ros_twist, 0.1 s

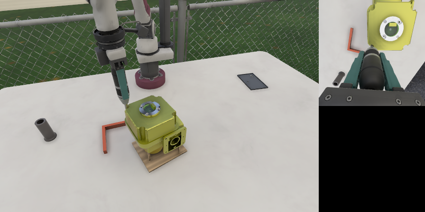R 432 -146 262, -3 1 -100, 97 22 -2, 35. Camera 866 -125 561, -74 15 -65, 22 97 -4

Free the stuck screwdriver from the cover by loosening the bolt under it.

twist: {linear: {x: -0.001, y: 0.000, z: 0.000}, angular: {x: 0.01, y: -0.12, z: 0.00}}
gripper: {position: 0.000}
